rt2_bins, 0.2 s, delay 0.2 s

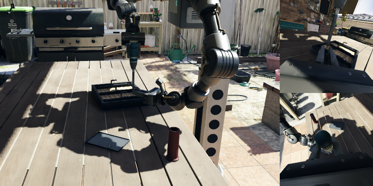R 351 240 286, 1 76 -64, 100 -1 0, 36. L 338 250 109, 81 -58 0, -58 -81 1, 14. Base. Camera 407 1458 543, -7 -94 -34, -100 7 2

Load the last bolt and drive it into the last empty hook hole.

0 131 112 131 128 128 128 194 148 142 126 97 170 130 224 128 128 128
